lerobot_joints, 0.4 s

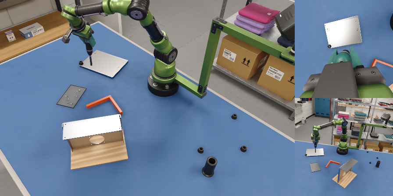R joints -2 26 -60 96 -28 90 80, 211 -323 220, -38 -16 -91, -30 95 -4, 37. Camera 737 625 913, -49 -49 -72, -72 70 1
{"j1.pos": -1.5, "j2.pos": 26.1, "j3.pos": -60.2, "j4.pos": 95.5, "j5.pos": -28.2, "j6.pos": 89.7, "j7.pos": 80.2, "grip.pos": 39}

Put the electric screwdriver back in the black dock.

{"j1.pos": -31.3, "j2.pos": 1.2, "j3.pos": -62.7, "j4.pos": 111.2, "j5.pos": -50.6, "j6.pos": 92.9, "j7.pos": 92.6, "grip.pos": 29}
